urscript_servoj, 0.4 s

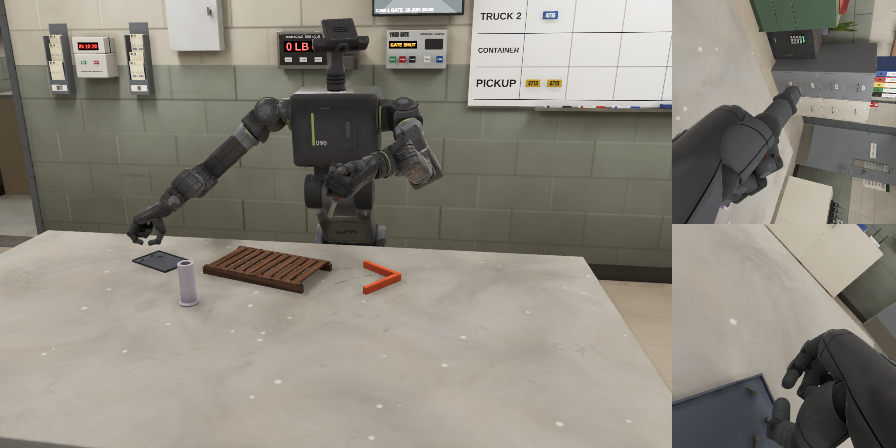R joints 30 45 -20 96 3 -105 83, 486 -495 43, 3 -15 -99, 24 -96 15, 3, tips 18 34 107, 18 60 108, 7 44 74, -10 40 66, -22 40 59. L joints 72 14 -26 50 89 -46 79, 763 71 354, 23 -93 29, -80 -1 59, 0, tips 68 -94 80, 21 -39 70, 5 -33 61, -11 -31 60, -28 -41 71. Torso joints 249. Base. Camera 1952 306 618, -94 -16 -31, -16 99 -1
servoj([0.5269, 0.7802, -0.3560, 1.6815, 0.0446, -1.8243, 1.4497]) # right
rq_move(247) # right
set_thumb([0.018, 0.034, 0.107]) # right
set_index([0.018, 0.060, 0.108]) # right
set_middle([0.007, 0.044, 0.074]) # right
set_ring([-0.010, 0.040, 0.066]) # right
set_little([-0.022, 0.040, 0.059]) # right
servoj([1.2512, 0.2432, -0.4590, 0.8668, 1.5474, -0.7965, 1.3743]) # left
rq_move(255) # left
set_thumb([0.068, -0.094, 0.080]) # left
set_index([0.021, -0.039, 0.070]) # left
set_middle([0.005, -0.033, 0.061]) # left
set_ring([-0.011, -0.031, 0.060]) # left
set_little([-0.028, -0.041, 0.071]) # left
set_torso([0.249])
set_base([0.000, 0.000, 0.0000])

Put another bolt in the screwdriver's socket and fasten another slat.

servoj([0.5300, 0.7786, -0.3548, 1.6497, 0.0500, -1.7977, 1.4444]) # right
set_index([0.018, 0.061, 0.108]) # right
set_little([-0.021, 0.040, 0.059]) # right
servoj([1.2680, 0.2249, -0.4690, 0.8331, 1.5396, -0.7944, 1.3696]) # left
set_thumb([0.065, -0.095, 0.080]) # left
set_index([0.022, -0.040, 0.065]) # left
set_middle([0.005, -0.036, 0.057]) # left
set_ring([-0.011, -0.034, 0.057]) # left
set_little([-0.028, -0.042, 0.070]) # left
set_base([-0.026, 0.044, -0.0025])
